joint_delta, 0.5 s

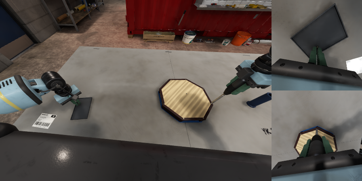R joints 118 70 -86 99 -89 94 -61, 488 -432 192, 0 0 -100, -100 -1 0, 36. L joints 75 71 -65 109 -108 80 -91, 432 402 19, 0 0 -100, -79 61 0, 5. Torso joints 401. Base. Head 5 54. Camera 189 6 536, 58 5 -81, 9 -100 0

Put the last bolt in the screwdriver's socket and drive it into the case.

R496500498501498496501464 L503499482524492496528502 T503 B500500500
